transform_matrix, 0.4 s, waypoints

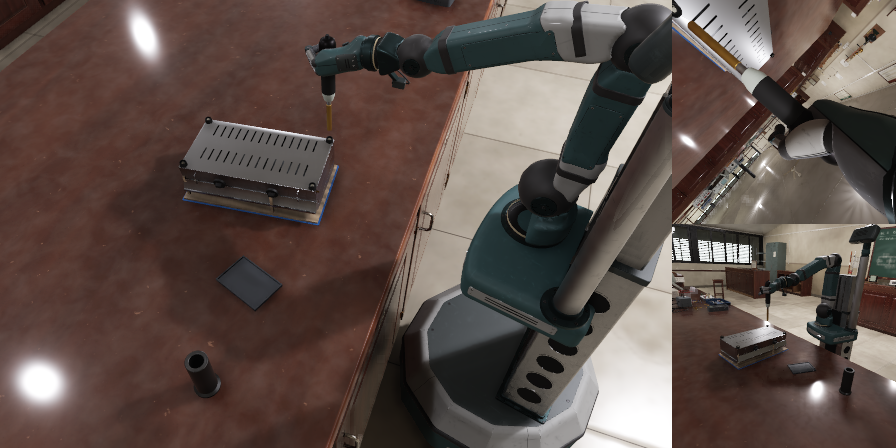R 583 42 307, 87 -48 -13, 47 88 -13, 0, tips 35 61 104, 20 35 71, 5 34 71. Base. Camera 13 847 944, 34 -53 -78, -84 -53 -1
matrix: -0.177 0.467 0.866 0.583 -0.048 0.875 -0.482 0.042 -0.983 -0.127 -0.133 0.307; gripper: 0.000; thumb: 0.035 0.061 0.104; index: 0.020 0.035 0.071; middle: 0.005 0.034 0.071
base: 0.000 0.000 0.000

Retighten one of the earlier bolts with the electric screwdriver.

matrix: -0.182 0.469 0.864 0.582 -0.045 0.874 -0.483 0.042 -0.982 -0.127 -0.139 0.307; thumb: 0.034 0.064 0.102; index: 0.021 0.046 0.056; middle: 0.006 0.043 0.056
